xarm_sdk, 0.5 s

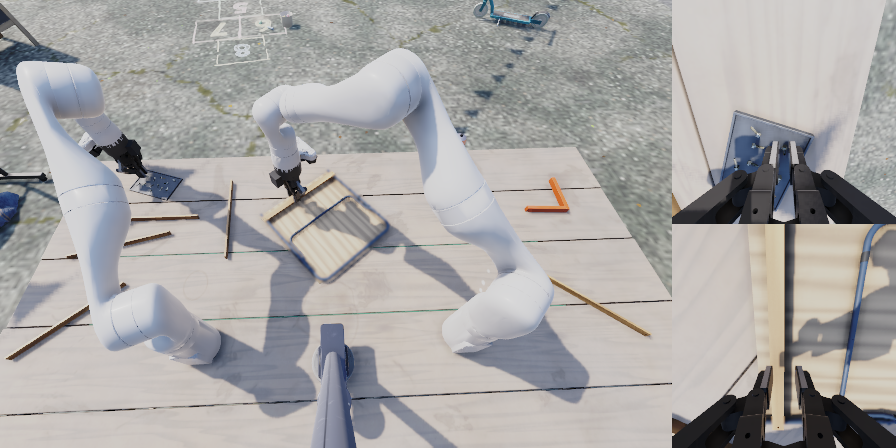R 484 107 66, 0 -1 -100, -78 -63 0, 25. L 622 633 40, 0 -7 -100, 100 -1 0, 11. Camera -92 -3 811, 52 -2 -85, -4 -100 0
right.set_servo_cartesian([483.8, 106.7, 66.0, 179.8, -0.2, -50.8])
right.set_gripper_position(249)
left.set_servo_cartesian([621.8, 632.9, 39.8, -180.0, 4.1, 89.7])
left.set_gripper_position(106)

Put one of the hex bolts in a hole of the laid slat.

right.set_servo_cartesian([469.5, 0.0, 111.9, 179.8, -0.1, -50.9])
left.set_servo_cartesian([622.4, 633.1, 27.2, -180.0, 4.1, 90.1])
